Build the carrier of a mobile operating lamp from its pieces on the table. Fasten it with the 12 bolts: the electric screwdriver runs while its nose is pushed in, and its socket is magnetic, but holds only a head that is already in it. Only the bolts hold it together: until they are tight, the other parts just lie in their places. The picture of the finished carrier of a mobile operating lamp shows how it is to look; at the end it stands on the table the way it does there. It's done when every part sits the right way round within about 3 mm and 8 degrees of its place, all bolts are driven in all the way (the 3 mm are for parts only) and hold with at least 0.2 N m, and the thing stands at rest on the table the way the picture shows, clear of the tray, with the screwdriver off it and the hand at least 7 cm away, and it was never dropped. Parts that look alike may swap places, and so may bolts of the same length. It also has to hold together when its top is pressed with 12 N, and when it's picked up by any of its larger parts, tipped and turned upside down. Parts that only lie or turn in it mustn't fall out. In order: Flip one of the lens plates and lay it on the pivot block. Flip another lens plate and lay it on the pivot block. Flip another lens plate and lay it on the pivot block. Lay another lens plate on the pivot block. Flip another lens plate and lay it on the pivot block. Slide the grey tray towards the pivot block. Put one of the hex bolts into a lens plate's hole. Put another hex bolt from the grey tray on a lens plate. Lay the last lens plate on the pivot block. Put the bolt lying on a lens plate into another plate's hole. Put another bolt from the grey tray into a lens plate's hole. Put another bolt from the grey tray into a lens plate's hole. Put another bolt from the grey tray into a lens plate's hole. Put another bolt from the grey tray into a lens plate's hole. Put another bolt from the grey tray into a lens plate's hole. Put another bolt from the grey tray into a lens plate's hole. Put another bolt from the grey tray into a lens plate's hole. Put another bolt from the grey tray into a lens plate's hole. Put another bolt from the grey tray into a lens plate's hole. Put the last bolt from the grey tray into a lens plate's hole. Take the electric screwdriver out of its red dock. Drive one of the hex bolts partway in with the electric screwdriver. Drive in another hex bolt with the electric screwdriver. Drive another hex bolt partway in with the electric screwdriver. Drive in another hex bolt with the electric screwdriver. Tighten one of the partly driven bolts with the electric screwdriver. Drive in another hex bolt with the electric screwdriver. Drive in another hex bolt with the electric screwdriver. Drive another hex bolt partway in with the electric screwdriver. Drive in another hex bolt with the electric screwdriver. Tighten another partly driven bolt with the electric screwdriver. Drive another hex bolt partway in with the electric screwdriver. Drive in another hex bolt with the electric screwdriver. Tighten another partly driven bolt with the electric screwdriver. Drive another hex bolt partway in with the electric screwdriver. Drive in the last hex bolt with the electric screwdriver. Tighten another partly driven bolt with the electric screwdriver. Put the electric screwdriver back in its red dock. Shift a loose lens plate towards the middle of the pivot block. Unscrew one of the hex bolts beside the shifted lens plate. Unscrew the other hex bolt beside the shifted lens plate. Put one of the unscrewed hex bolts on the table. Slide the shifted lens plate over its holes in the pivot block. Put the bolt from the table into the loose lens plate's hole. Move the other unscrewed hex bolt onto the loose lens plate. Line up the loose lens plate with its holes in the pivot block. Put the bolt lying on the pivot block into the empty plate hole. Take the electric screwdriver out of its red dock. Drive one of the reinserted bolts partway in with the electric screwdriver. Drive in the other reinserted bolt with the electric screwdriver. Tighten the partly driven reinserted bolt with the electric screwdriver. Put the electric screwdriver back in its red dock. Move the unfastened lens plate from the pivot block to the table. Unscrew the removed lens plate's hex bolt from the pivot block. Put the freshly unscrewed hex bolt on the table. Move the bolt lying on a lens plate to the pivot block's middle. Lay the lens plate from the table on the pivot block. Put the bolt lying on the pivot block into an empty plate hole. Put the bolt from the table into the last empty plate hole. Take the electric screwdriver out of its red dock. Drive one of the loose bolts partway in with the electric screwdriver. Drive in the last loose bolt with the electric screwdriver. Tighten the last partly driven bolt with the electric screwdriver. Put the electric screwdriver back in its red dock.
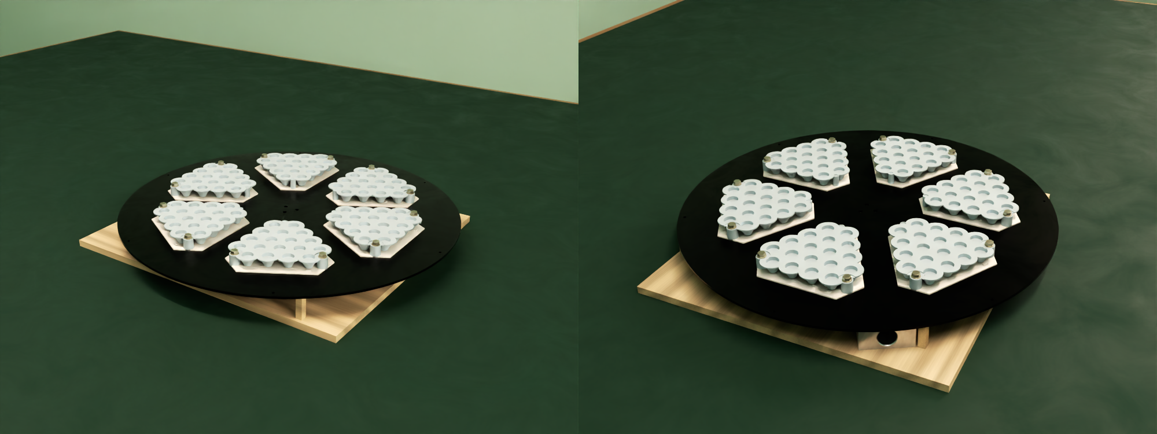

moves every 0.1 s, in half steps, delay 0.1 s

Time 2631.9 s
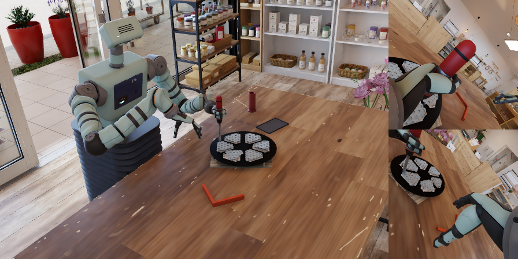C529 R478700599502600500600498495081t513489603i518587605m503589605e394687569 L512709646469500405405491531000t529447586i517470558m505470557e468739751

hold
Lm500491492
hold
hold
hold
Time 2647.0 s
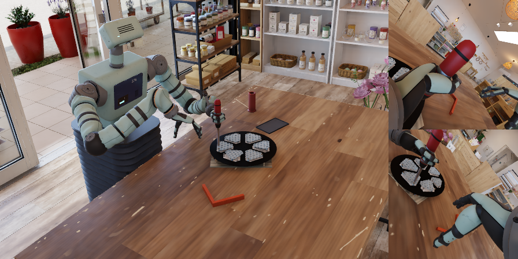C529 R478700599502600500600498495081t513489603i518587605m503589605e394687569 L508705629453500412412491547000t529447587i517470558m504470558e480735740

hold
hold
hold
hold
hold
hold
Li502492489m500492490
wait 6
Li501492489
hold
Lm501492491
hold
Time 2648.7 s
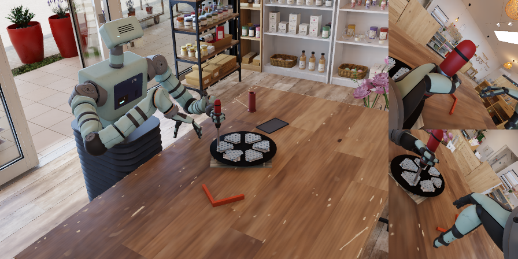C529 R478700599502600500600498495081t513489603i518587605m503589605e394686569 L508705629453500412412491547000t529447587i517470558m505470557e480735740

hold
hold
hold
hold
hold
hold
Lm500492491
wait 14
Lm500491492
hold
hold
hold
hold
hold
Lm500492491
hold
hold
hold
L499500501
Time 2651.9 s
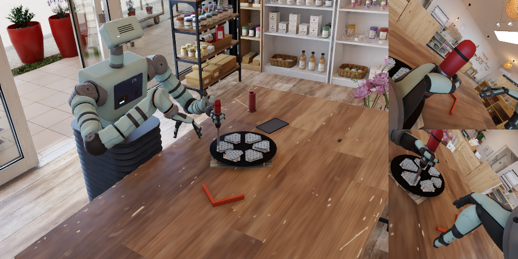C529 R478700599502600500600498495081t513489603i518587605m503589605e394686569 L508705629453500412412491547000t529447587i517470558m504470558e480735740

L501504501
L501506501
L500508500
L500508500
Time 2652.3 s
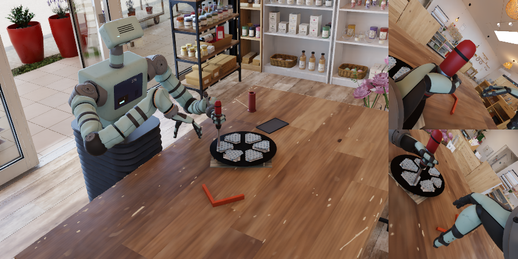C529 R478700599502600500600498495081t513489603i518587605m503589605e394686569 L508707629453500412412491547000t529447587i517470558m504470558e480735741

L501504501
L499502501
L499502501
L499496501
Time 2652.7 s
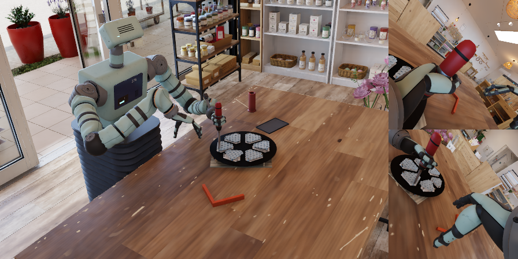C529 R478700599502600500600498496081t513489603i518587605m503589605e394686569 L508709629453500412412491547000t529447587i517470558m504470557e480735742

Lm500492491
hold
hold
hold
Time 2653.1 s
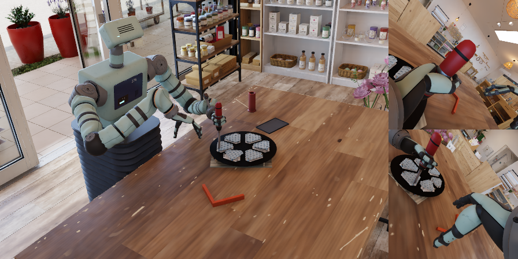C529 R478700599502600500600498496081t513489603i518587605m503589605e394687569 L509709629453500412412491547000t529447587i517470558m504470557e480735741

hold
hold
hold
hold
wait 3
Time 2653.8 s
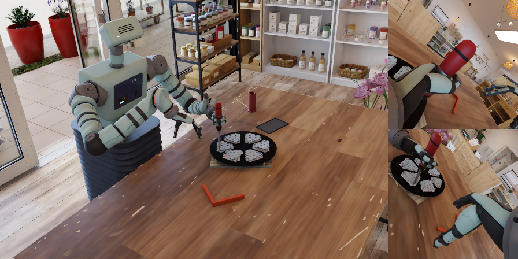C529 R478700599502600500600498495081t513489603i518587605m503589605e394686569 L509709629453500412412491547000t529447587i517470558m504470557e480735741

hold
hold
hold
hold
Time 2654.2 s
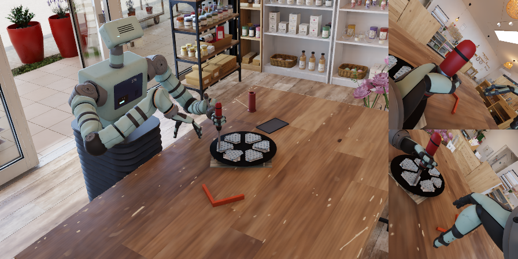C529 R478700599502600500600498495081t513489603i518587605m503589605e394687569 L509709629453500412412491547000t529447587i517470558m504470557e480735741

Lm501492491
hold
hold
hold
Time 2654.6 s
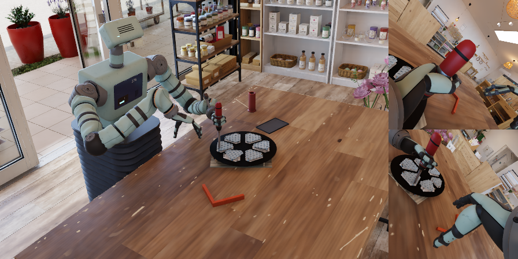C529 R478700599502600500600498496081t513489603i518587605m503589605e394687569 L509709629453500412412491547000t529447587i517470558m505470557e480735741

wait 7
Lm500492490
hold
hold
hold
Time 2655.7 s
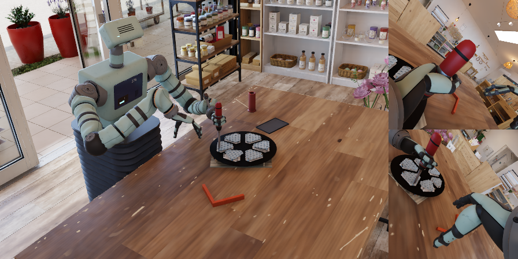C529 R478700599502600500600498496081t513489603i518587605m503589605e394686569 L509709629453500412412491547000t529447587i517470558m505470557e480735741

Lm500492491
hold
hold
hold
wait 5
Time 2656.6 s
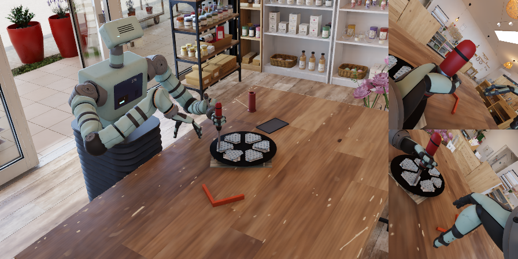C529 R478700599502600500600498496081t513489603i518587605m503589605e394686569 L509709629453500412412491547000t529447587i517470558m505470557e480735741

hold
hold
hold
hold
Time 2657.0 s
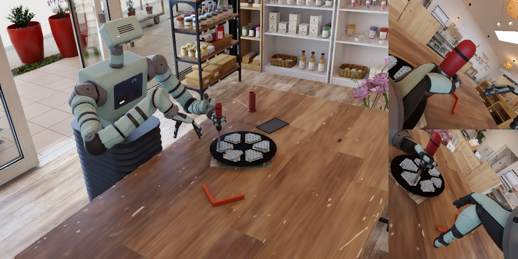C529 R478700599502600500600498495081t513489603i518587605m503589605e394686569 L509709629453500412412491547000t529447587i517470558m505470557e480735741

hold
hold
hold
hold
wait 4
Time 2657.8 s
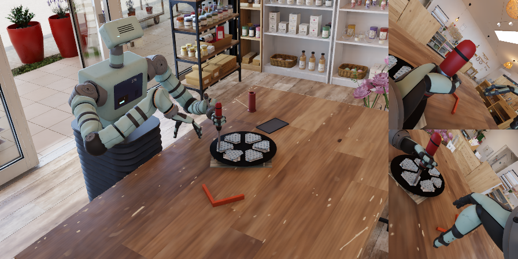C529 R478700599502600500600498496081t513489603i518587605m503589605e394686569 L509709629453500412412491547000t529447587i517470558m505470557e480735741

hold
hold
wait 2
Lm500491492
hold
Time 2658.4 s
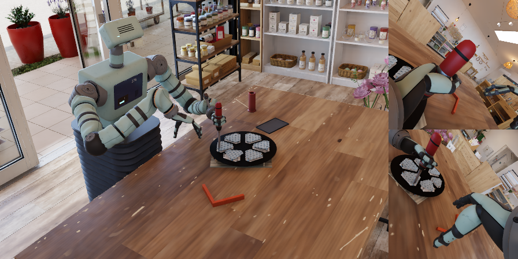C529 R478700599502600500600498495081t513489603i518587605m503589605e394686569 L509709629453500412412491547000t529447587i517470558m505470557e480735741

hold
hold
hold
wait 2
Lm500492491
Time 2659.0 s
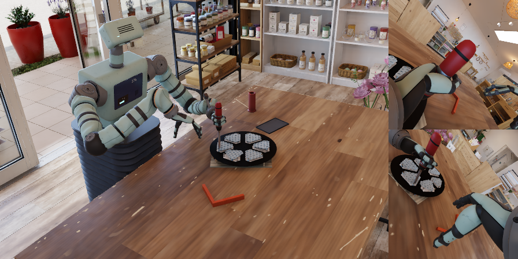C529 R478700599502600500600498495081t513489603i518587605m503589605e394687569 L509709629453500412412491547000t529447587i517470558m504470558e480735741

hold
hold
hold
hold
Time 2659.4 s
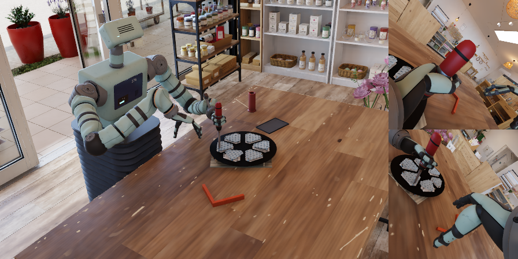C529 R478700599502600500600498496081t513489603i518587605m503589605e394687569 L509709629453500412412491547000t529447587i517470558m504470558e480735741

hold
Lm501492491
hold
hold
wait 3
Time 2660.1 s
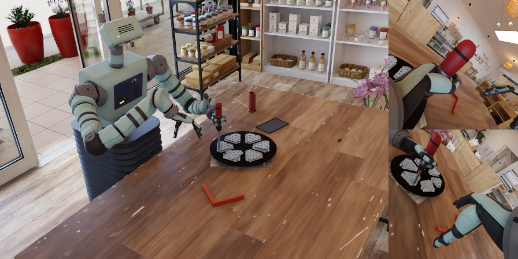C529 R478700599502600500600498495081t513489603i518587605m503589605e394686569 L509709629453500412412491547000t529447587i517470558m505470558e480735741

Li502492489
Lm500492491
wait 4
Li501492489
hold
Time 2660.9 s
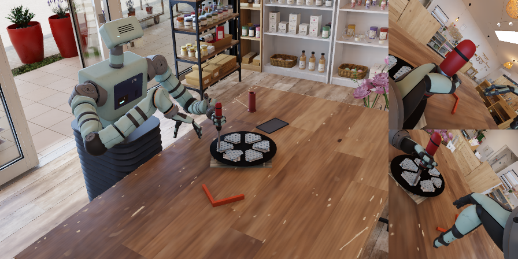C529 R478700599502600500600498495081t513489603i518587605m503589605e394686569 L509709629453500412412491547000t529447587i517470558m505470557e480735741

hold
hold
hold
hold
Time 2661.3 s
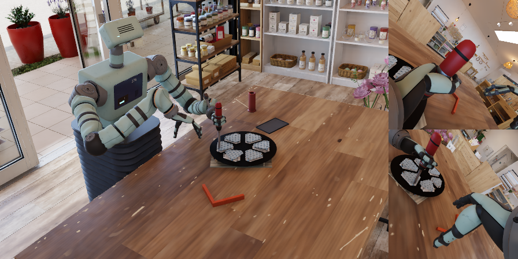C529 R478700599502600500600498495081t513489603i518587605m503589605e394686569 L509709629453500412412491547000t529447587i517470558m505470557e480735741

hold
hold
hold
hold
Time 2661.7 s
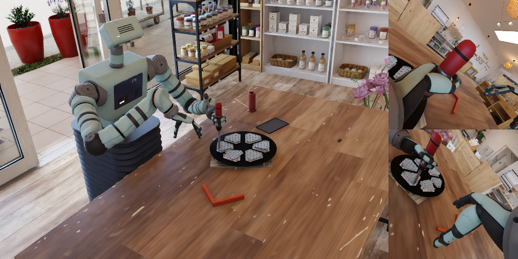C529 R478700599502600500600498496081t513489603i518587605m503589605e394686569 L509709629453500412412491547000t529447587i517470558m505470557e480735741

hold
hold
hold
hold
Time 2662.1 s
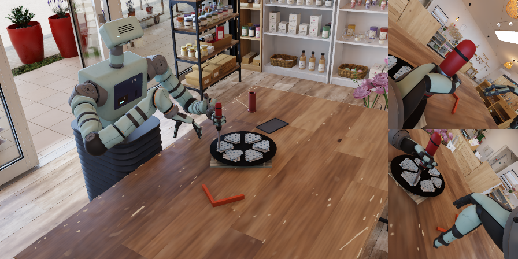C529 R478700599502600500600498495081t513489603i518587605m503589605e394686569 L509709629453500412412491547000t529447587i517470558m505470557e480735741

Lm500492490
hold
hold
hold
hold
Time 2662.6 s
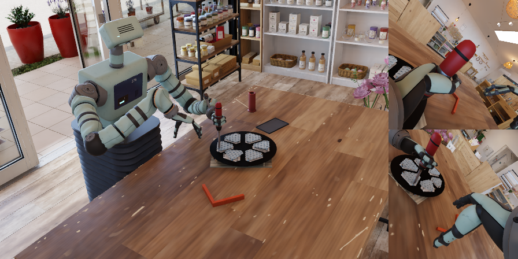C529 R478700599502600500600498496081t513489603i518587605m503589605e394686569 L509709629453500412412491547000t529447587i517470558m505470557e480735741

Lm500492491
L499494501
L497492500
L496492501
L494492503
L493494501
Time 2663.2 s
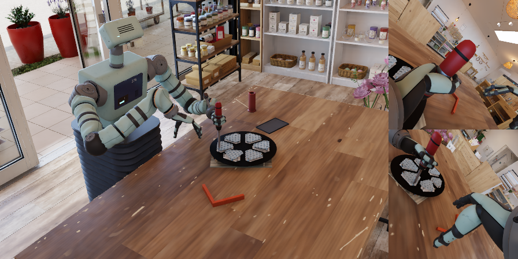C529 R478700598502600500600498495081t513489603i518587605m503589605e394686569 L508708629453500412412491547000t529447587i517470558m504470557e480735741

L494498500
L496500501
L496500501
L497500503
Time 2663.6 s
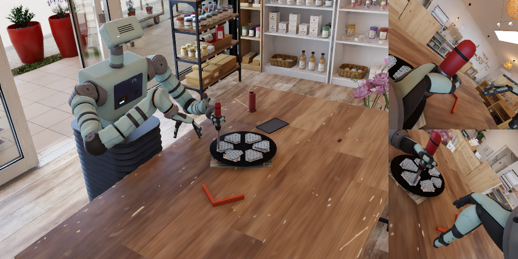C529 R478700598502600500600498495081t513489603i518587605m503589605e394687569 L508708629453500412412491547000t529447587i517470558m504470557e479735741

L499500501
L499496501
hold
hold
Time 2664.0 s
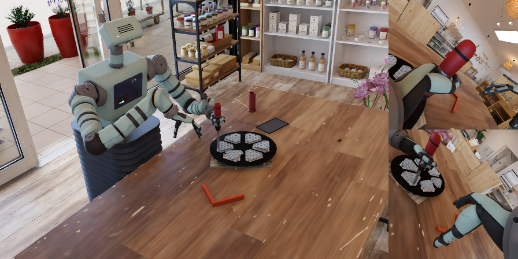C529 R478700599502600500600498495081t513489603i518587605m503589605e394687569 L507708629453500412412491547000t529447587i517470558m504470557e479735741

hold
hold
hold
hold
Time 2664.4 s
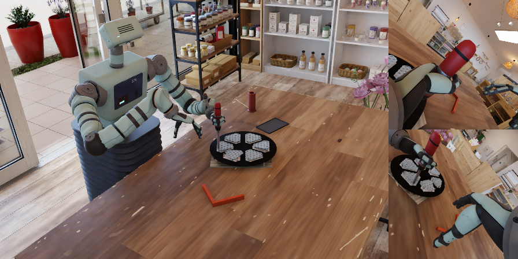C529 R478700599502600500600498496081t513489603i518587605m503589605e394687569 L508708629453500412412491547000t529447587i517470558m504470557e479735741

hold
hold
hold
hold
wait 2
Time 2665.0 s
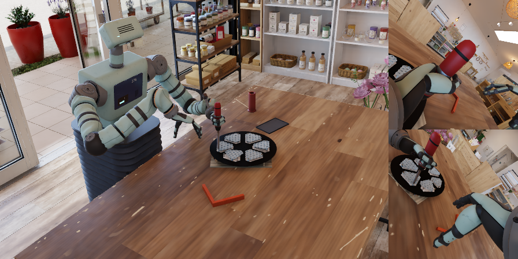C529 R478700599502600500600498495081t513489603i518587605m503589605e394686569 L508708629453500412412491547000t529447587i517470558m504470557e479735741

Lm500491492
hold
hold
hold
hold
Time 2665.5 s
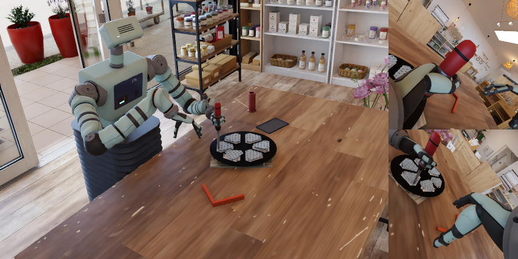C529 R478700599502600500600498495081t513489603i518587605m503589605e394686569 L508708629453500412412491547000t529447587i517470558m504470558e479735741

Lm501492491
hold
hold
hold
hold
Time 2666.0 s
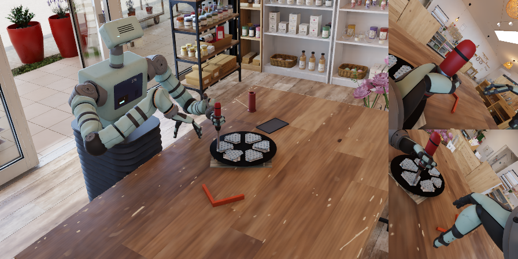C529 R478700599502600500600498495081t513489603i518587605m503589605e394686569 L508708629453500412412491547000t529447587i517470558m505470558e479735741

hold
hold
Lm500492491
hold
hold
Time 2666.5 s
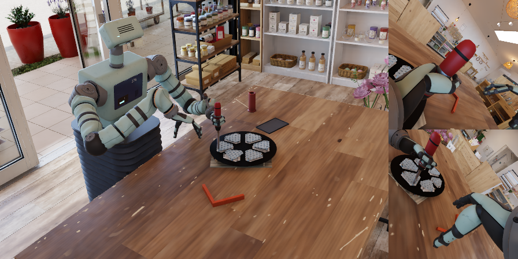C529 R478700599502600500600498495081t513489603i518587605m503589605e394686569 L508708629453500412412491547000t529447587i517470558m505470558e479735741

hold
hold
hold
hold
hold
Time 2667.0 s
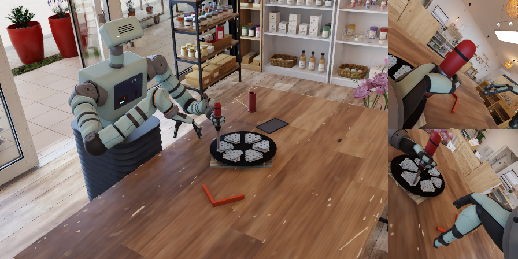C529 R478700599502600500600498496081t513489603i518587605m503589605e394686569 L508708629453500412412491547000t529447587i517470558m505470558e479735741

hold
hold
hold
hold
hold
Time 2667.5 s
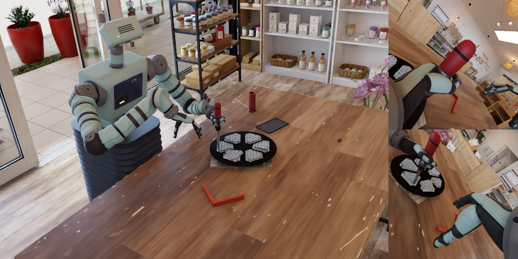C529 R478700599502600500600498495081t513489603i518587605m503589605e394686569 L508708629453500412412491547000t529447587i517470558m505470558e479735741

hold
hold
hold
hold
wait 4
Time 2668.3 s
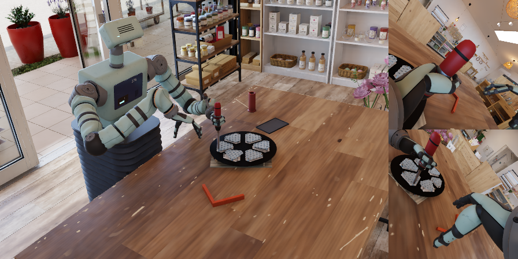C529 R478700599502600500600498495081t513489603i518587605m503589605e394686569 L508708629453500412412491547000t529447587i517470558m505470557e479735741

hold
Lm500492490
hold
hold
hold
hold
hold
Lm500492491
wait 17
L499496501
L500496500
hold
L500496500
L501498501
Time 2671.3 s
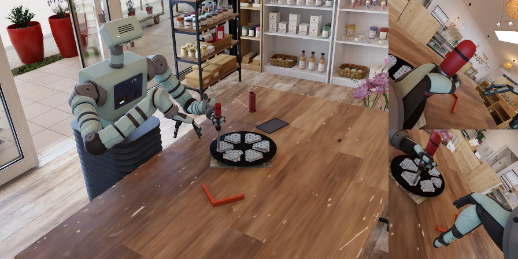C529 R478700599502600500600498496081t513489603i518587605m503589605e394687569 L508709629453500412412491547000t529447587i517470558m504470557e480735741

L501500501500500500500
L500504503m500491492
L500508503
L499508501499500501500
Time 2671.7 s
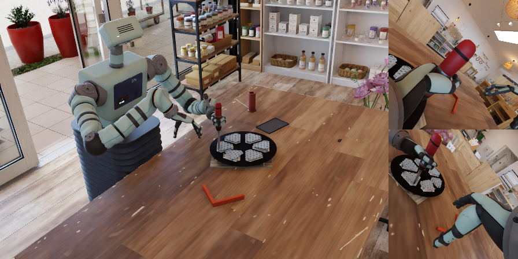C529 R478700599502600500600498495081t513489603i518587605m503589605e394687569 L508709629453500412412491547000t529447587i517470558m504470557e480735742

L499508501
hold
L500504500
hold
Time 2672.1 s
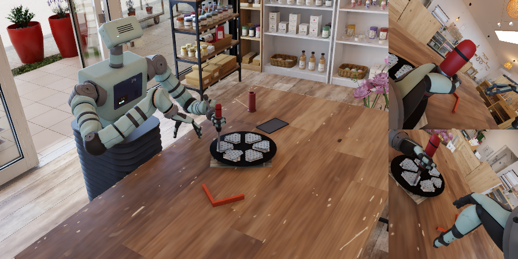C529 R478700599502600500600498495081t513489603i518587605m503589605e394687569 L508710629453500412412491547000t529447587i517470558m504470558e480735742

L497502500
hold
Lm501492491
L497502500
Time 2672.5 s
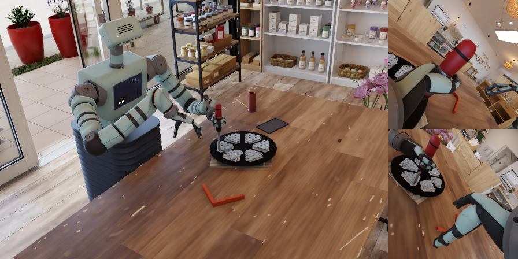C529 R478700599502600500600498495081t513489603i518587605m503589605e394687569 L508710629453500412412491547000t529447587i517470558m504470558e480735742

hold
Lm500492491
Li501492489
hold
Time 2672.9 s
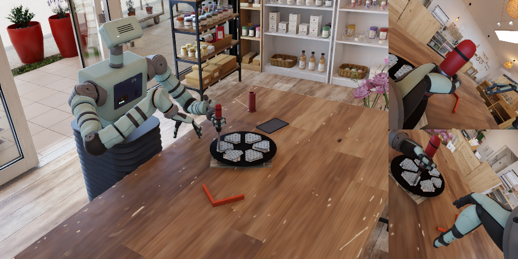C529 R478700599502600500600498496081t513489603i518587605m503589605e394687569 L508710629453500412412491547000t529447587i517470558m505470558e480735742

L499504501
hold
L496504501
hold
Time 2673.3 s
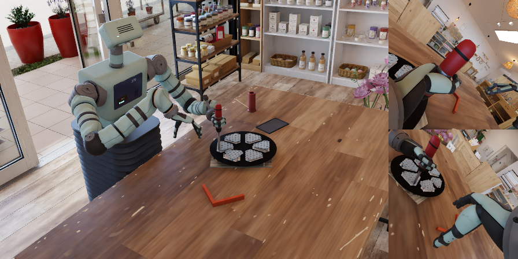C529 R478700599502600500600498495081t513489603i518587605m503589605e394687569 L508710629453500412412491547000t529447587i517470558m505470558e480735742

hold
hold
hold
hold
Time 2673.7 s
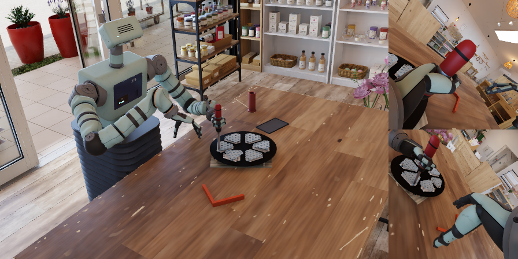C529 R478700599502600500600498495081t513489603i518587605m503589605e394687569 L508711629453500412412491547000t529447587i517470558m505470558e480735742

hold
L499504501
Lm499492491
L496504501
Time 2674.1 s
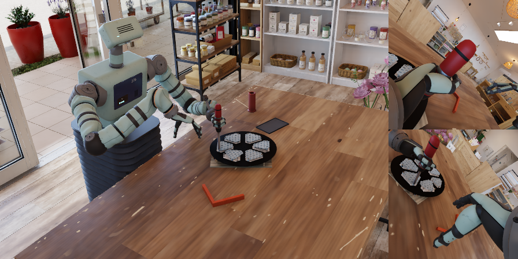C529 R478700599502600500600498496081t513489603i518587605m503589605e394687569 L508711629453500412412491547000t529447587i517470558m505470558e480735742

hold
L499504501
hold
L499502501
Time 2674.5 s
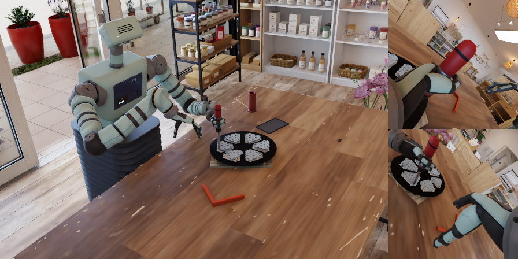C529 R478700599502600500600498495081t513489603i518587605m503589605e394687569 L508711629453500412412491547000t529447587i516470558m504470557e479735742

Lm501492491
hold
hold
hold
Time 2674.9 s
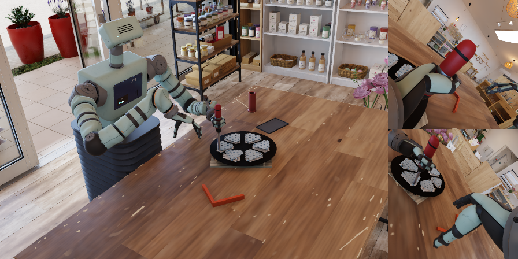C529 R478700599502600500600498496081t513489603i518587605m503589605e394687569 L508711629453500412412491547000t529447587i517470558m505470558e479735742

L497500500
L497498500m500492490
L497494500500500500500
L497492500
